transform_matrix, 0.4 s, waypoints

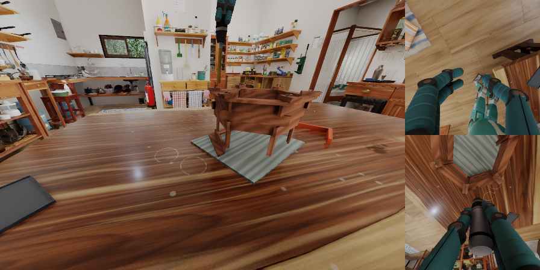R 442 -405 365, 19 10 -98, -63 78 -5, 18, tips 0 -7 154, 12 26 158, -12 29 158. L 420 524 292, 0 0 -100, 55 -83 0, 33, tips 0 26 146, 12 -24 147, -12 -24 146. Base. Head -44 25. Camera 169 -64 231, 65 -63 -42, -69 -72 0
right matrix: -0.754 -0.628 0.193 0.442 -0.622 0.777 0.099 -0.405 -0.212 -0.046 -0.976 0.365; gripper: 0.018; thumb: 0.000 -0.007 0.154; index: 0.012 0.026 0.158; middle: -0.012 0.029 0.158
left matrix: 0.833 0.553 -0.002 0.420 0.553 -0.833 -0.002 0.524 -0.003 0.001 -1.000 0.292; gripper: 0.033; thumb: 0.000 0.026 0.146; index: 0.012 -0.024 0.147; middle: -0.012 -0.024 0.146
base: 0.000 0.000 0.000
head: -0.767 0.435

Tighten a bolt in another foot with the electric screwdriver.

right matrix: -0.750 -0.626 0.213 0.474 -0.622 0.777 0.095 -0.428 -0.225 -0.062 -0.972 0.364; gripper: 0.004; thumb: 0.003 0.059 0.103; index: 0.009 -0.026 0.139; middle: -0.015 -0.028 0.138
left matrix: 0.833 0.553 -0.001 0.419 0.553 -0.833 -0.004 0.524 -0.003 0.002 -1.000 0.292
